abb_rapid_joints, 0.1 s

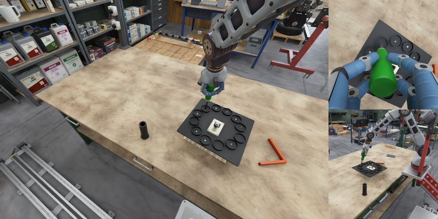R joints -34 29 105 -22 33 112, 774 289 272, 31 -4 -95, 45 -87 18, 11, tips 21 -14 144, 18 13 144, -18 4 141, -18 -5 142. Torso joints 475. Base. Head 30 48. Camera 248 229 684, 58 33 -74, 50 -87 0
MoveAbsJ [-33.6,29.1,105.3,-21.6,33.5,111.7], vmax, fine, tool0;
g_MoveTo 11.1;
Set_thumb [20.7,-13.8,143.7];
Set_index [18.4,13.3,144.5];
Set_middle [-18.4,4.2,141.3];
Set_ring [-18.4,-5.5,142.1];
Set_torso [475.0];
Set_base [0.0,0.0,0.0];
Set_head [29.7,48.0];

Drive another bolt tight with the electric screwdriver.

MoveAbsJ [-33.6,29.1,105.4,-21.7,33.3,111.8], vmax, fine, tool0;
g_MoveTo 0.0;
Set_thumb [17.9,11.9,128.8];
Set_index [18.4,-26.0,118.3];
Set_middle [-18.4,-25.0,119.6];
Set_ring [-18.4,25.1,119.4];
